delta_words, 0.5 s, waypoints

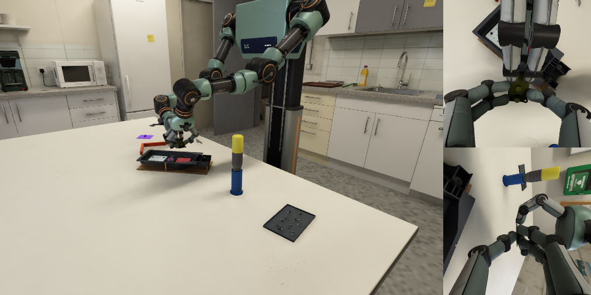R -172 303 915, 42 42 -80, 20 -91 -37, 0, tips 0 -8 145, 12 7 146, -12 8 147. L -161 319 887, -20 91 37, 88 0 48, 24, tips 0 22 129, 12 -18 131, -12 -19 131. Base. Camera 1221, 0 35 94, 100 0 0

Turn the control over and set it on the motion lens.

R up 1 away 1t500506497i500498499m500495498 L right 0 tipaway 0 open 7t500504500i500496500m500496500 B500500500
